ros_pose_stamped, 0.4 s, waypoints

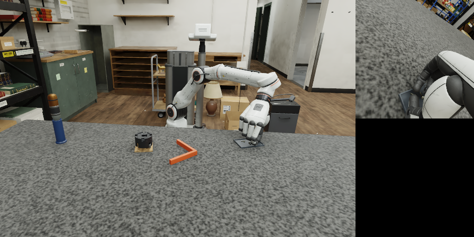R 608 423 7, 3 -2 -100, 86 -51 4, 0, tips 24 52 155, 26 82 157, 9 62 105, -14 57 94, -30 56 85. Base. Camera 1559 175 487, -93 -10 -36, -11 99 1
pose: {position: {x: 0.6083, y: 0.4234, z: 0.0073}, orientation: {x: 0.867, y: 0.497, z: 0.008, w: 0.016}}
gripper: {position: 0.0000}
thumb: {thumb_x: 0.0240, thumb_y: 0.0516, thumb_z: 0.1549}
index: {index_x: 0.0255, index_y: 0.0819, index_z: 0.1568}
middle: {middle_x: 0.0093, middle_y: 0.0620, middle_z: 0.1055}
ring: {ring_x: -0.0144, ring_y: 0.0573, ring_z: 0.0939}
little: {little_x: -0.0301, little_y: 0.0557, little_z: 0.0848}
base: {forward: 0.0000, left: 0.0000, turn_left: 0.000}

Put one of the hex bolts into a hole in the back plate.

pose: {position: {x: 0.6083, y: 0.4234, z: 0.0033}, orientation: {x: 0.867, y: 0.498, z: 0.011, w: 0.016}}
thumb: {thumb_x: 0.0239, thumb_y: 0.0517, thumb_z: 0.1546}
index: {index_x: 0.0253, index_y: 0.0818, index_z: 0.1564}
middle: {middle_x: 0.0092, middle_y: 0.0622, middle_z: 0.1058}
ring: {ring_x: -0.0144, ring_y: 0.0572, ring_z: 0.0940}
little: {little_x: -0.0299, little_y: 0.0554, little_z: 0.0839}
base: {forward: -0.0001, left: 0.0003, turn_left: 0.000}
